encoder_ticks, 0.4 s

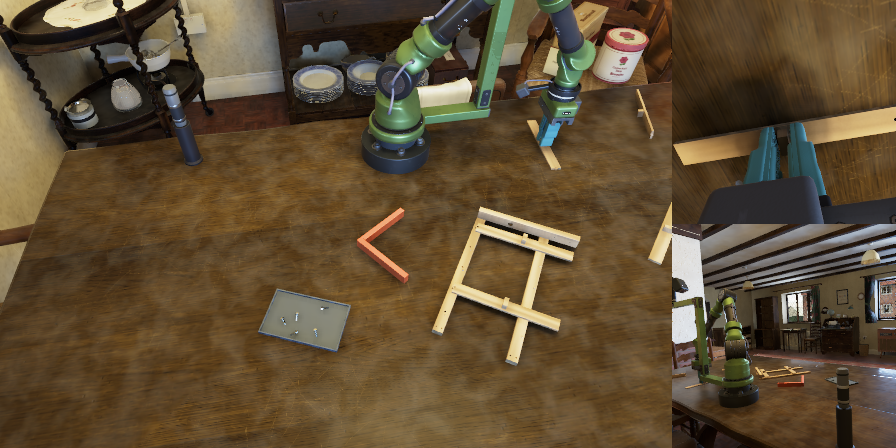R joints -55 33 35 117 -42 45 14, 39 370 779, 0 0 -100, 99 -11 0, 12. Camera 884 -242 1508, -66 6 -74, 14 99 -4
1427,2428,2450,3376,1565,2565,2210,12

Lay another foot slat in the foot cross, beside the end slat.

1429,2425,2452,3375,1567,2568,2206,0
